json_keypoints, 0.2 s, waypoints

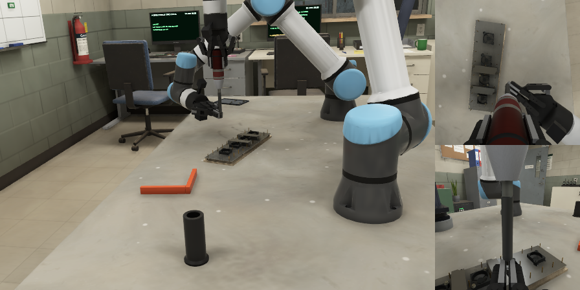R 498 -54 108, -70 70 -14, 71 71 0, 2. L 482 -38 289, 0 -1 -100, 98 -17 0, 36. Camera 209 1367 463, 19 -93 -31, -98 -18 -5
{"right": {"points": [581.5, -138.3, 124.4, 489.7, -62.1, 107.6, 505.3, -46.5, 107.5]}, "left": {"points": [482.0, -37.3, 408.6, 509.3, -42.9, 288.5, 454.1, -33.1, 288.6]}}

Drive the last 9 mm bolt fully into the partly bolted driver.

{"right": {"points": [581.5, -138.4, 125.1, 489.9, -61.9, 108.5, 505.1, -46.7, 108.4]}, "left": {"points": [482.2, -37.2, 404.5, 504.7, -42.1, 284.5, 458.8, -34.0, 284.6]}}
